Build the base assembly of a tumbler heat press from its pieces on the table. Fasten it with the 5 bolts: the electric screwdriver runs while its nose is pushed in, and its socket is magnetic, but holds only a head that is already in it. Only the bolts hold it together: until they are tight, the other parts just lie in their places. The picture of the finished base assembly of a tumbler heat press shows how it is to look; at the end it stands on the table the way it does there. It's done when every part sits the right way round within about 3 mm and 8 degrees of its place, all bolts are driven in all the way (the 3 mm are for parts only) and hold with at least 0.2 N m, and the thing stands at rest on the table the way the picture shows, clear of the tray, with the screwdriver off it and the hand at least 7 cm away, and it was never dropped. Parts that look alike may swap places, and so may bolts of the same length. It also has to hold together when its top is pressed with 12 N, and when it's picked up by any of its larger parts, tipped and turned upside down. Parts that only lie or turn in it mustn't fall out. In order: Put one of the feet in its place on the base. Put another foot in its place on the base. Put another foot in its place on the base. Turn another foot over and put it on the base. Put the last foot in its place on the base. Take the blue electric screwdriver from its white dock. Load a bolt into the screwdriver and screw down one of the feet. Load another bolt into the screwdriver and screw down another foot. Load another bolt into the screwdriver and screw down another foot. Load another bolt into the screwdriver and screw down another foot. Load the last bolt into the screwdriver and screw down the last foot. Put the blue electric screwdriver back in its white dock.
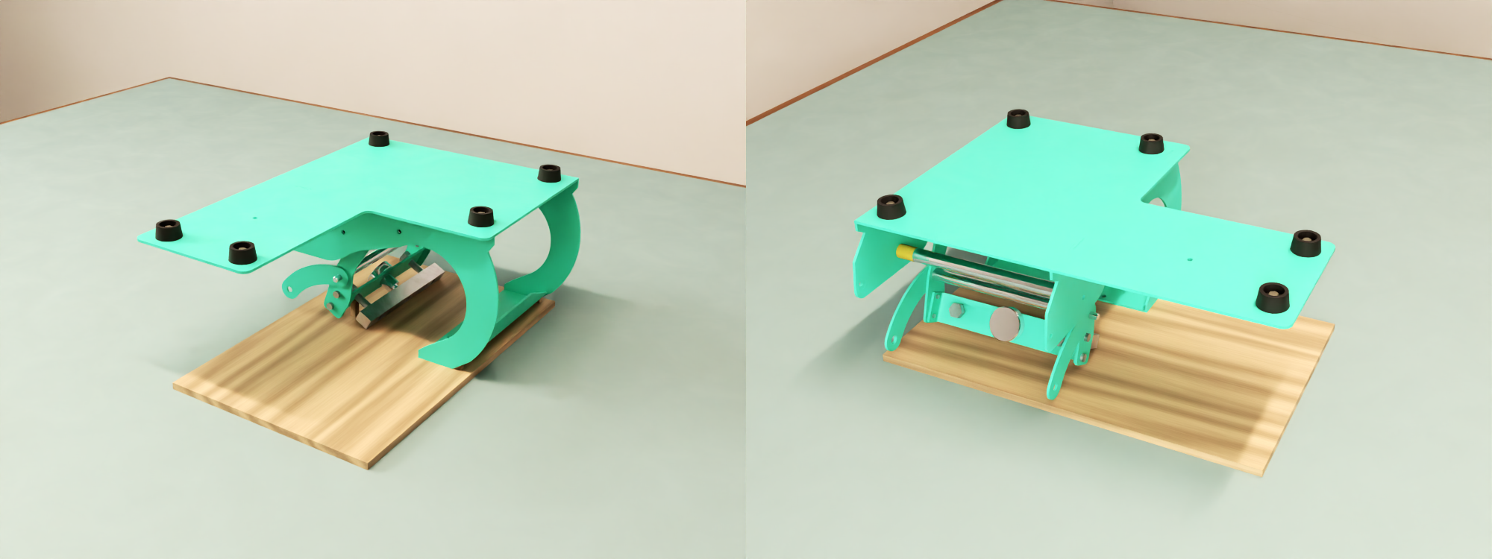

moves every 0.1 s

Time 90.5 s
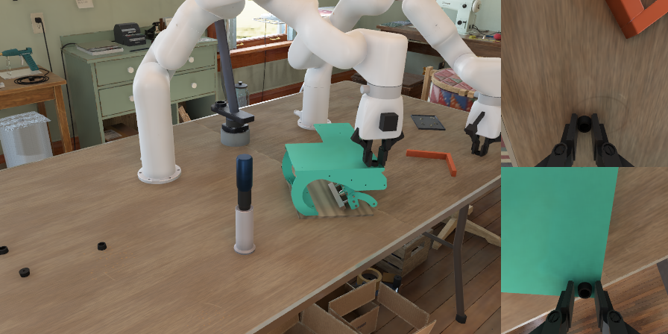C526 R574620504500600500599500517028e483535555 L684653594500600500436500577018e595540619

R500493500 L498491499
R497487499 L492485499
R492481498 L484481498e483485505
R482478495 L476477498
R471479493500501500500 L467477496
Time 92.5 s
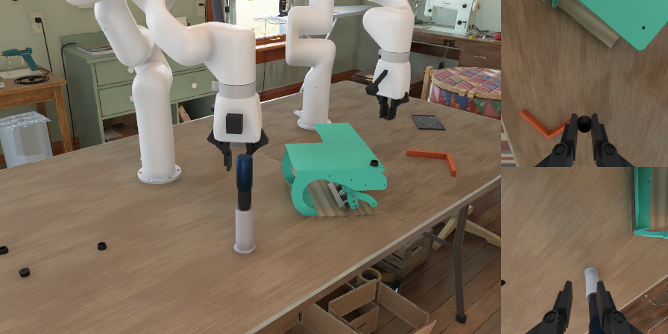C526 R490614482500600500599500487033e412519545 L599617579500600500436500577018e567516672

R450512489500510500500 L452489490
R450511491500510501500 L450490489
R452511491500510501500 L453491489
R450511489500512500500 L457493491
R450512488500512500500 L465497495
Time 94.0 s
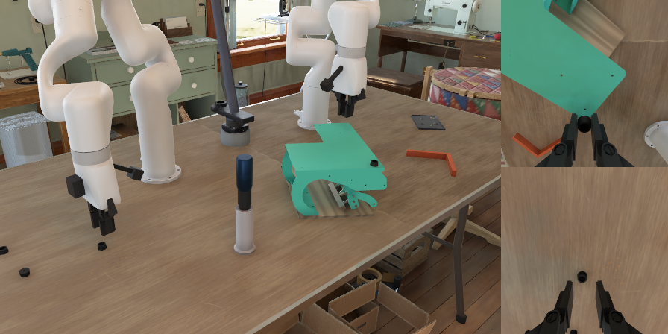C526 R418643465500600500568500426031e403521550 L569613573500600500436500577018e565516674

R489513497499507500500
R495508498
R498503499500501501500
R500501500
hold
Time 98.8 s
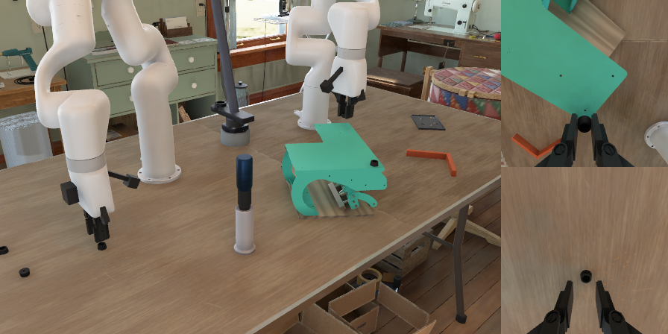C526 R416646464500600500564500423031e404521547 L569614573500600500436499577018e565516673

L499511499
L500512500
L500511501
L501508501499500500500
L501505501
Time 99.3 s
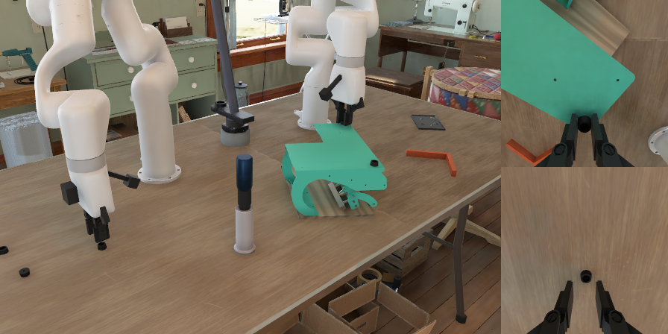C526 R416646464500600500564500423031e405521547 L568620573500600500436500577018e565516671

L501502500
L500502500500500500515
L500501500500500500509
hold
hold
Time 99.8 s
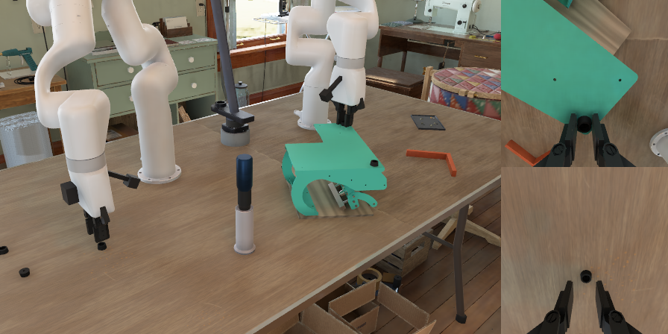C526 R416646464500600500564500423031e404521547 L569620573500600500436500577025e565516671

hold
hold
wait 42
R500500500500500500503
R500502500
R501505500500500500497
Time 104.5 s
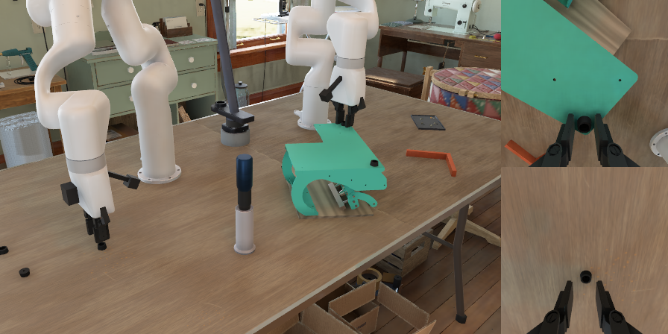C526 R416646464500600500564500423034e404521547 L569620573500600500436500577027e565516671

R501508500
R502510500
R501511500
R501511500
R500509501
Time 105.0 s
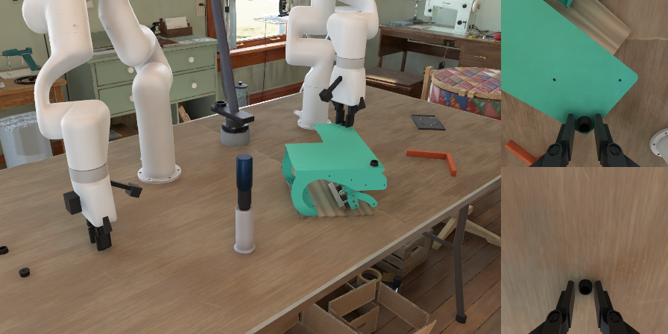C526 R416652465500600500564500423028e403523542 L569620573500600500436500577027e565516671

R500505501
R500502500
hold
R500501499
R500501499500500500486
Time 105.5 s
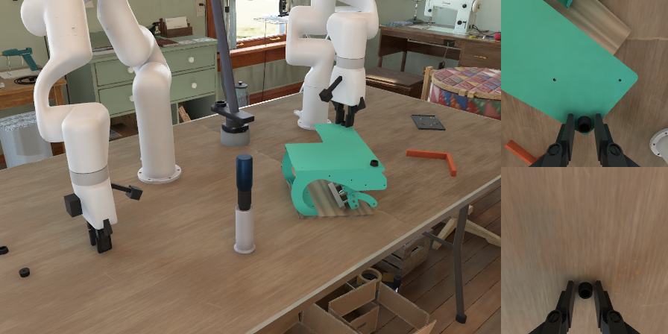C526 R416653464500600500564500423028e402523541 L569620573500600500436500577027e565516671

R500500500
hold
hold
hold
hold
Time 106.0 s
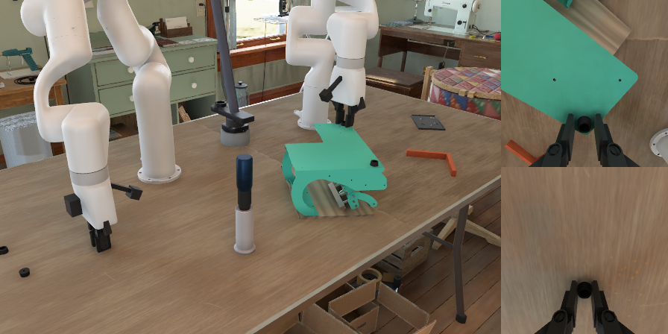C526 R416653464500600500564500423019e402523541 L569620573500600500436500577027e565516671

hold
R500500500500500500494
hold
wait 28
R500498500 L500497500
R501494501 L500494500
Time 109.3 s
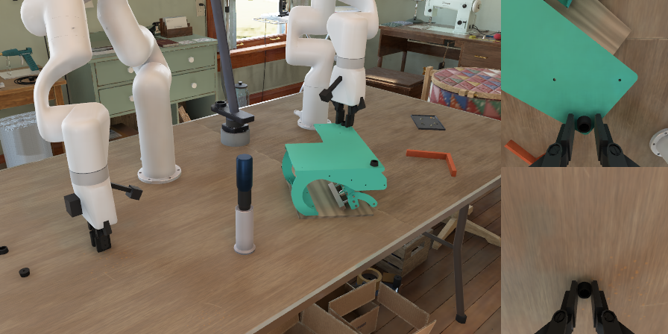C526 R416653464500600500564500423018e402523541 L569620573500600500436500577027e565516671

R505488501e512493509 L501488496499500501500
R509483502 L502484492498500503505
R517479504 L506477485495500506500
R526478508 L509474480493500509500
R537478510 L515470473491500511500
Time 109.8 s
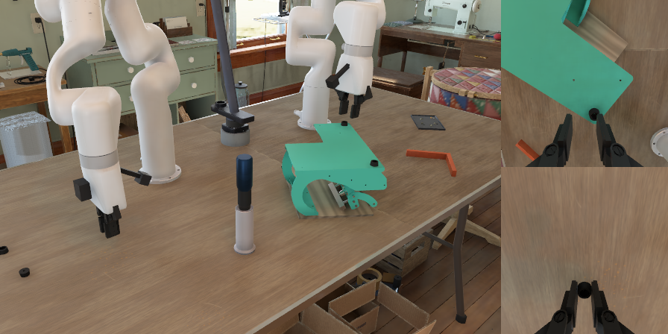C526 R424643466500600499564500423018e408520549 L571610567491599493436500577032e566516673

R542480512 L519470471490500513500
R546481512 L524471472489500514500
R548481511 L526471475489500514500
R548482512 L529472479489500514503
R547482514 L533473482489500514503
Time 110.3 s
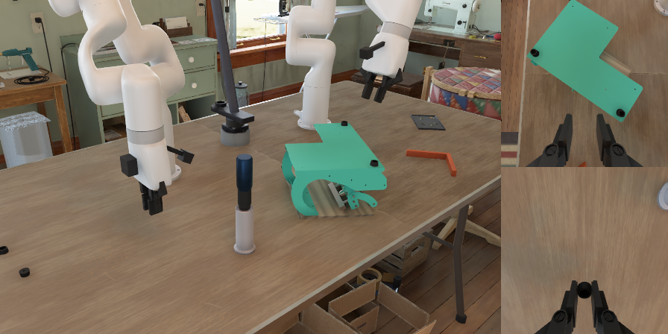C526 R448633473499600500564500423018e405520555 L584594554468591474436500577032e568516668

R549482516 L537476489489500514503
R551483517 L537478497489500514497
R553483517 L538482509488499514500e507501497
R551485516 L532486518488500514500
R552485516e512496488 L525492529489500514500
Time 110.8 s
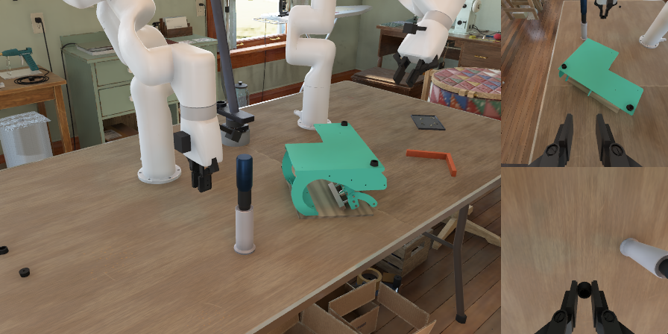C526 R475624482500600500564500423018e408519553 L603584555447573456436500577031e571516664

R552484517 L517496535489500514500
R552484516 L510500538490500513500
R551487514 L502502534492500511500
R550487513500500499500 L498504525494500508500
R549487514 L498503516496500505500
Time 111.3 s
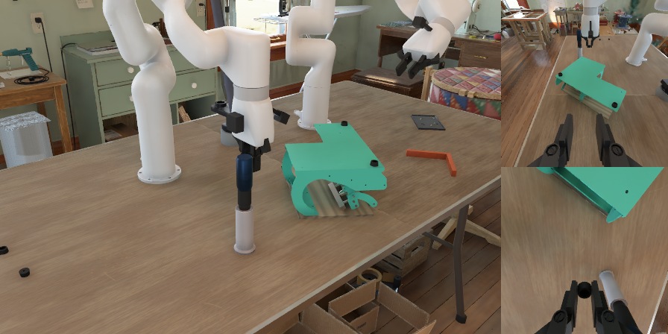C526 R502616491500600500564500423018e421516548 L608583572435552444435501576031e573518676

R548489514 L496502507
R548492516 L500501503500500501500
R544496514
R539499512
R526502507
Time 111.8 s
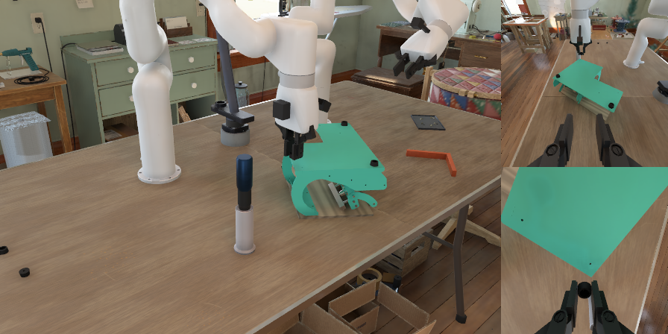C526 R526613499500600500564500423018e439516549 L607584574433550444436500577031e573518677

R517502504
R507502501
hold
R500500499
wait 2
R500500500
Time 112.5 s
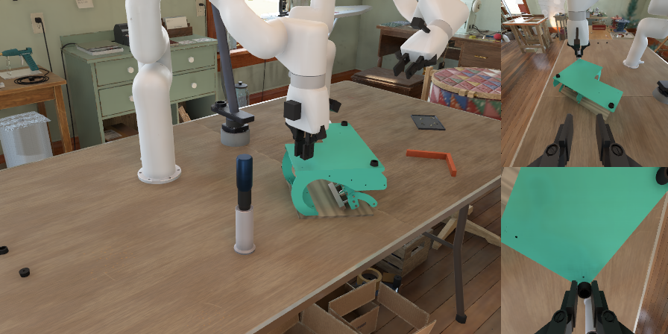C526 R531613500500600500564500423018e443516549 L607584574433550444436500577031e573518677

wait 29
R500502500
R499504500
R498508501
R499510501
R499512501
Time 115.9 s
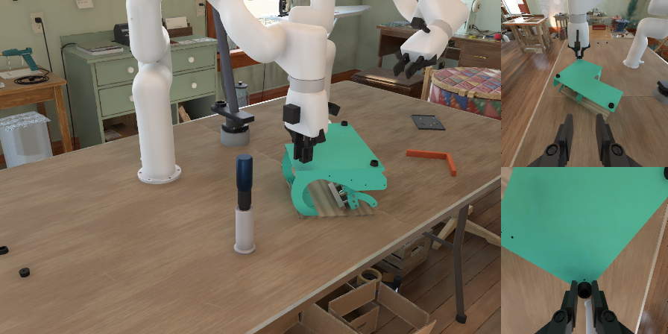C526 R531616500500600500564500423018e444516549 L607584574433550444436500577031e573518677

R499511500
R500508499
R500505500
R499504500
R500502499500500500514
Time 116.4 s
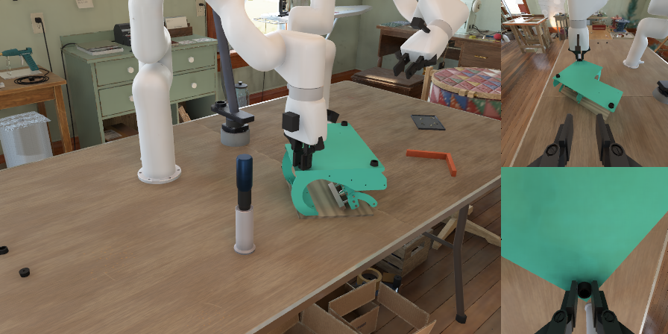C526 R530620500500600500564500423018e445517549 L607584574433550444436500577031e573518677

R500501499500500500510
hold
hold
hold
hold
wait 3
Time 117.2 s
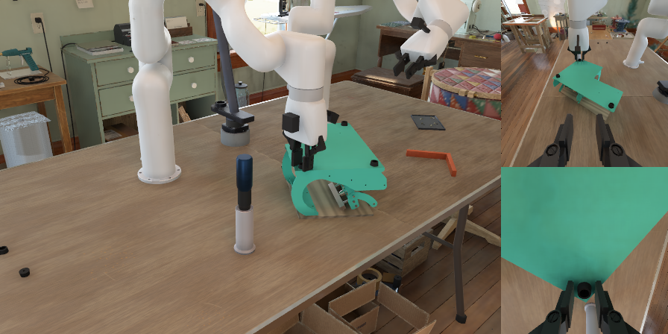C526 R530621500500600500564500423029e446517549 L607584574433550444436500577031e573518677

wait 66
R500497500 L497497497
R500494500 L493495494
R501486497500502500500 L486493489499500501500
R500480494500504500500 L479493485498500503500
R500469487500507500500 L470495479497501504500
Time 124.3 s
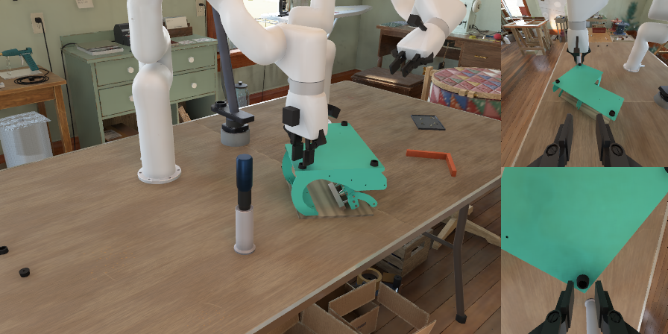C526 R530615499501600500562499421029e444516549 L601581569432548444436500577031e573518678

R497463481500510500500 L464498475496500505500e504502503
R491461474500513500500 L463502472494499507500
R484465469501515501500 L466505471493499508500
R477471466501517501500 L466507473492500510500
R471477466500517500500 L465507474491500511500
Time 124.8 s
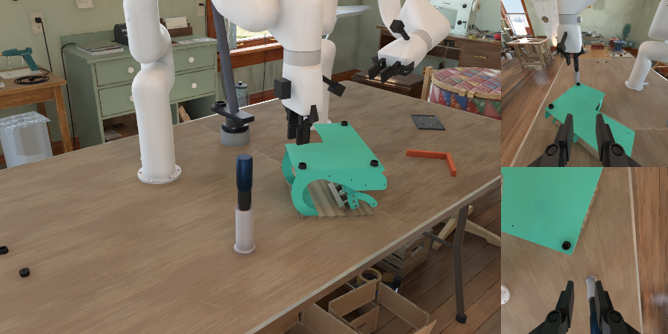C526 R524596485501600500540500409029e440516548 L582582555427532440437500577031e575518673

R464484467500516500500 L468508474490499512500
R460486468500516500504 L469508473489499513500
R457491470500517501500 L474506477490499512500
R458497474500516501500 L481503483492499510500
R455501474500516501497e485500498 L488502488494499507500
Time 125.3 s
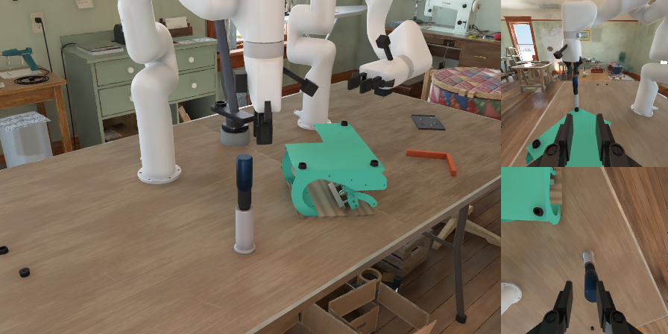C526 R503591468500600500511500401033e432516547 L568585542423506436436499577031e567516651

R452503474500516500500 L491502492495499505500
R452508477500516500500 L497500496
R450512477500516500500
R450513477500517500500
R453514478500517500500 L500500500
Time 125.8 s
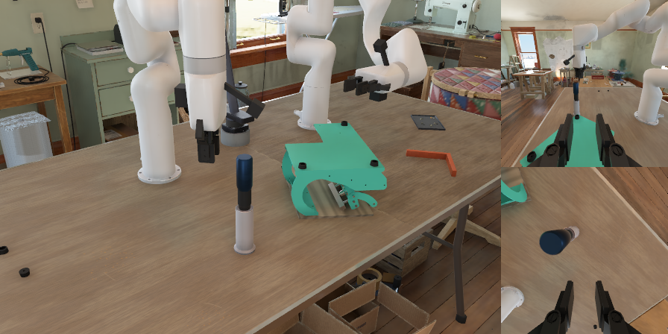C526 R476595454501600500480500402030e426516547 L565586540423500436436500577031e563517645

R456514478500516501500
R453516477500516501500
R453516480499516500504
R453518483499516500500
R454519485500516500500
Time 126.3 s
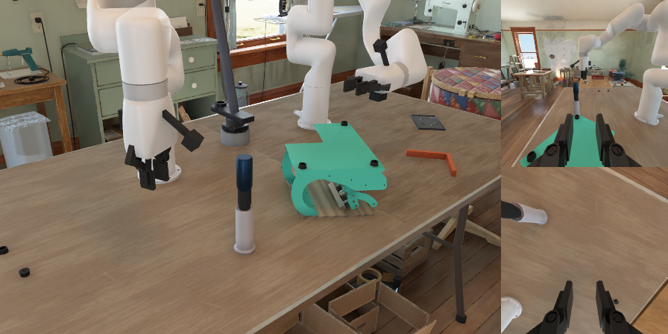C526 R452603443500600500452500413034e430516545 L565586540423500436436500577031e563517645

R452519484500516500496
R451520484499517500500
R453523486499516500500e529507479
R452526488500516500500
R453524488499516500500
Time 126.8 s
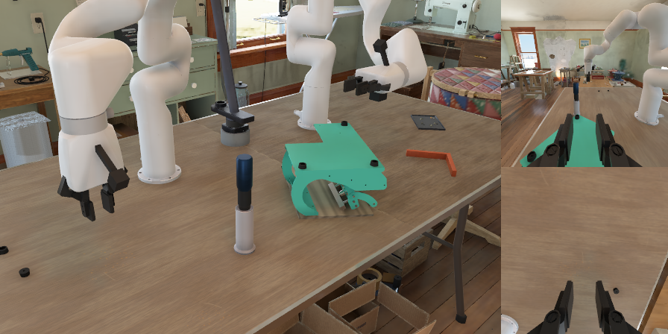C526 R426615435500600500427500431030e445519534 L565586540423500436436500577031e563517645

R453526492499517500500
R454528495500516500500
R454529498500516500500
R457530500499516500500
R459532505499517501500
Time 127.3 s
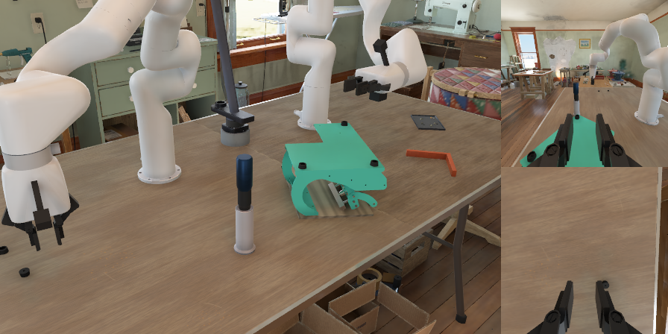C526 R401630432500600500410500457030e449528518 L565586540423500436436500577031e563517645

R463533511500516500500
R469530515499514500500
R473526517499513500500e497509487
R484519513500509500500
R490513511500506500500
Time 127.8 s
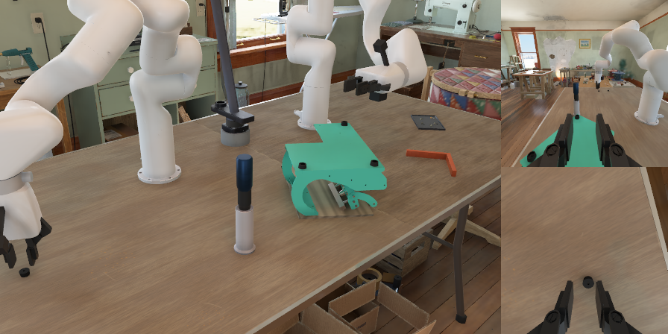C526 R385645439500600501402501480030e447534509 L565586540423500436436500577031e563517645

R496506506
hold
R501500499
hold
hold
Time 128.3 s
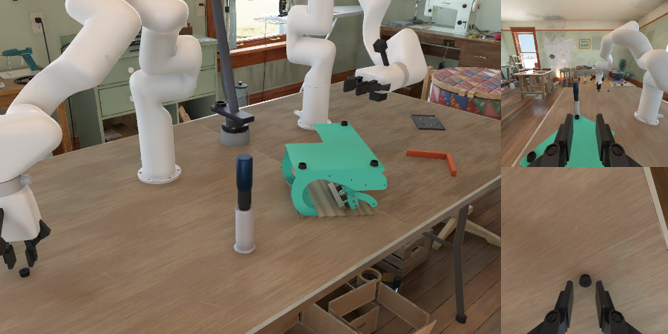C526 R384647440500600500402500483030e447534508 L565586540423500436436500577031e563517645

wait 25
R500501500500500500503
R500503501500500500503
R499506501500500500503
R499509502500500500494
R499510501
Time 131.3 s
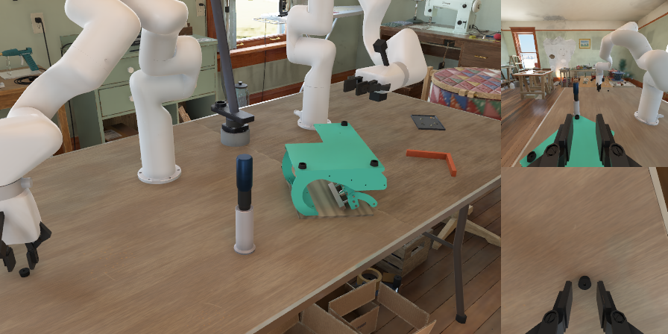C526 R384649441500600500402500483034e446535507 L565586540423500436436500577031e563517645

R500509501
R500507500
R499505500
hold
R500500499
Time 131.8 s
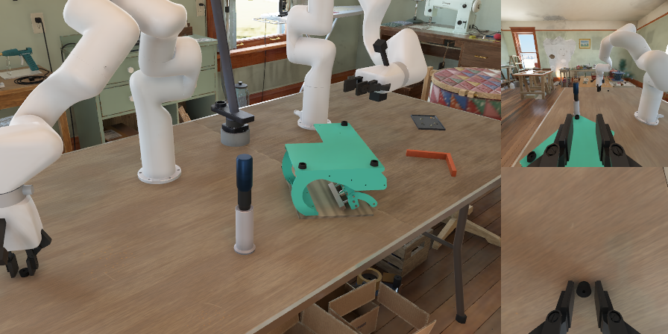C526 R383652441500600500402500483028e446536506 L565586540423500436436500577031e563517645

R501500499500500500485
hold
hold
hold
hold
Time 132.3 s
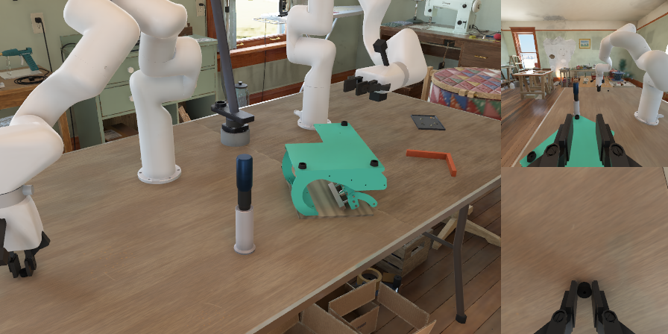C526 R384652441500600500402500483019e446536506 L565586540423500436436500577031e563517645

hold
R500500500500500500493
R500500500500500500504
hold
hold
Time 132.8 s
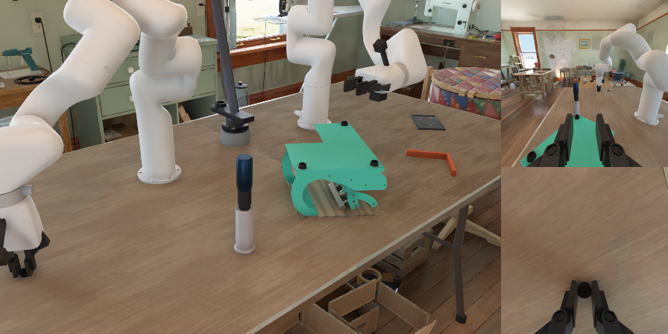C526 R384652441500600500402500483019e446536506 L565586540423500436436500577031e563517645

hold
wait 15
R500498500
R501496500
R502491498499499500500
R503486496497496500500
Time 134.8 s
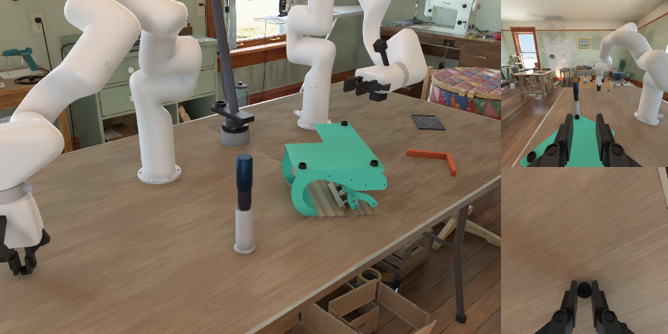C526 R384650440500600499402500481019e446535507 L565586540423500436436500577031e563517645

R505481493495493499500
R510478491493490498500
R516476489491487497500
R518476490490486497500
R520477492490486496500
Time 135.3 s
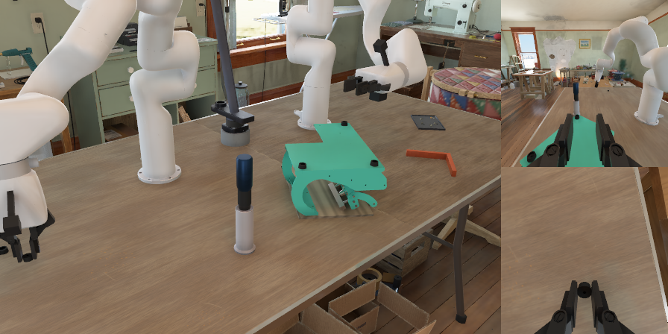C526 R391638435507599484408500461019e443527517 L565586540423500436436500577031e563517645

R522477494489485495500
R523479496490485494500
R524478498490485494500
R526478499491485493500
R528479501491485493500
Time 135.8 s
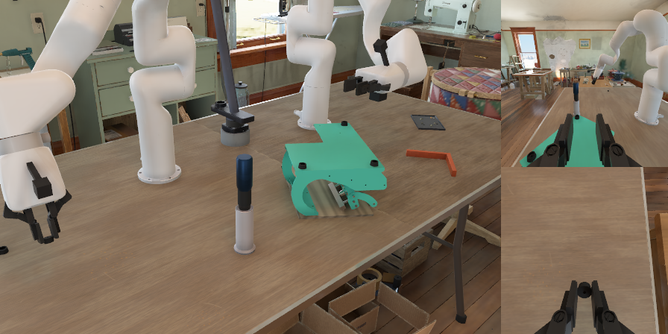C526 R404626434524593471422500437019e435519531 L565586540423500436436500577031e563517645

R530479502492485492500
R530479503492485492500
R530480506493485491500
R531481507493485491500
R533481508493485491500
